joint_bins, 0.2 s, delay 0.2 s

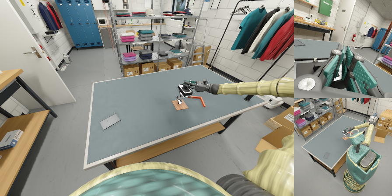R joints 131 66 14 93 45 -59 45, 765 -457 233, 50 87 1, 87 -50 0, 6. Torso joints 604. Base. Head -10 42. Camera 133 -15 699, 73 -13 -67, -17 -99 0

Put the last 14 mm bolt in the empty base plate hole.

127 128 128 128 128 128 128 12 128 128 128 128 128 128
